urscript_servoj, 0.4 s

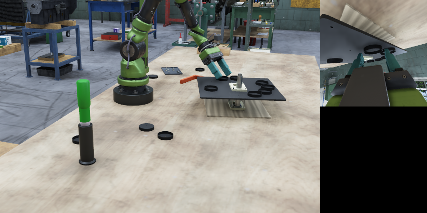R joints 3 21 51 132 -101 65 -65, 355 141 110, 63 -28 -73, 41 91 0, 63. Camera 563 -1418 504, -28 90 -33, 95 30 1
servoj([0.0601, 0.3598, 0.8896, 2.3116, -1.7609, 1.1313, -1.1305])
rq_move(84)

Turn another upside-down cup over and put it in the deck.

servoj([0.1243, 0.2774, 0.9811, 2.2822, -1.5625, 1.0899, -1.2802])
rq_move(70)
